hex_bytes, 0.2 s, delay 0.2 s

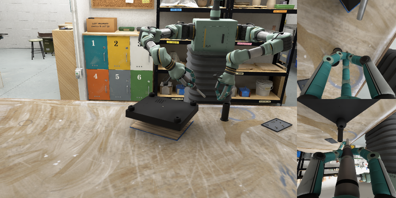R 232 417 1261, 73 65 21, 7 -37 93, 23, tips 0 -19 145, 20 10 146, -15 8 146. L 415 520 1305, -26 96 -8, -79 -16 60, 0, tips 0 3 145, 5 -2 145, -5 -5 146. Base. Camera 641, 0 38 93, 100 -1 0

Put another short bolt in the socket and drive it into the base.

7FC7F68477F77EE7F5D798008008008008008008008008007F981081780480681DA76800800800800800800800800800800800800
